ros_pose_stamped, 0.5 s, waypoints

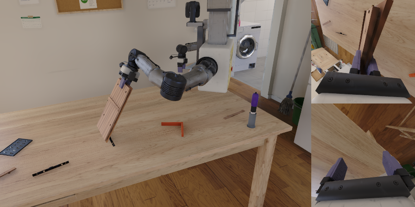R 330 -402 122, 0 0 -100, 0 -100 0, 94. L 430 470 291, 37 38 -85, -59 -60 -53, 15. Base. Camera -165 1550 763, 32 -84 -43, -94 -34 -4
right_pose: {position: {x: 0.3299, y: -0.4021, z: 0.1221}, orientation: {x: -1.000, y: -0.001, z: 0.001, w: 0.001}}
right_gripper: {position: 0.0940}
left_pose: {position: {x: 0.4303, y: 0.4705, z: 0.2911}, orientation: {x: -0.889, y: 0.365, z: -0.103, w: 0.258}}
left_gripper: {position: 0.0155}
base: {forward: 0.0000, left: 0.0000, turn_left: 0.000}

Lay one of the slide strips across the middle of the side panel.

right_pose: {position: {x: 0.3303, y: -0.4016, z: 0.1219}, orientation: {x: -1.000, y: -0.001, z: 0.000, w: 0.002}}
left_pose: {position: {x: 0.4332, y: 0.4742, z: 0.2984}, orientation: {x: -0.887, y: 0.363, z: -0.108, w: 0.265}}
left_gripper: {position: 0.0004}
